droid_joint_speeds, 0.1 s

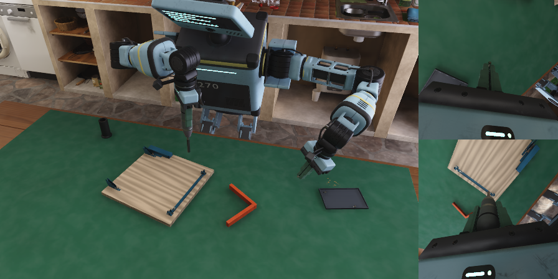R joints 141 9 -86 78 -74 102 -55, 518 -8 288, 2 -3 -100, -81 -59 0, 35. L joints 132 79 -110 104 -68 72 -28, 455 392 82, 0 -38 -92, -74 -62 26, 2. Torso joints 347. Base. Camera 1361 321 889, -76 -23 -60, -28 96 -1

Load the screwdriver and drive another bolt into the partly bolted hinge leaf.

[-0.04, 0.02, 0.02, 0.05, -0.03, -0.01, -0.28, 0.77, -0.13, -0.24, -0.02, 0.10, 0.57, -0.50, -0.46, 1.00, 0.010, 0.000, 0.000, 0.00]
